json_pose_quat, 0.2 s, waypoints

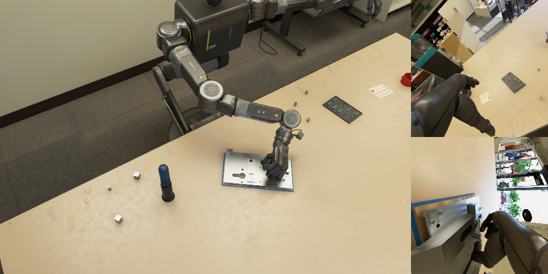R 673 -176 27, -18 -67 -72, 97 -26 0, 13, tips 17 27 107, 17 67 108, 7 43 74, -10 40 66, -21 39 60. L 415 469 367, 0 0 -100, -100 0 0, 96, tips 15 12 123, 21 -106 124, 4 -106 125, -13 -107 122, -28 -104 102. Base. Camera 1122 -729 1057, -54 35 -77, 54 84 0
{"right": {"position": [0.673, -0.176, 0.027], "rotation": [0.229, 0.735, 0.563, -0.299], "gripper": 0.013, "thumb": [0.017, 0.027, 0.107], "index": [0.017, 0.067, 0.108], "middle": [0.007, 0.043, 0.074], "ring": [-0.010, 0.040, 0.066], "little": [-0.021, 0.039, 0.060]}, "left": {"position": [0.415, 0.469, 0.367], "rotation": [0.002, 0.707, -0.707, 0.000], "gripper": 0.096, "thumb": [0.015, 0.012, 0.123], "index": [0.021, -0.106, 0.124], "middle": [0.004, -0.106, 0.125], "ring": [-0.013, -0.107, 0.122], "little": [-0.028, -0.104, 0.102]}, "base": [0.000, 0.000, 0.000]}

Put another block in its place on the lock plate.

{"right": {"position": [0.669, -0.178, 0.047], "rotation": [0.223, 0.741, 0.562, -0.293], "gripper": 0.017, "thumb": [0.017, 0.024, 0.107], "index": [0.017, 0.069, 0.108]}}
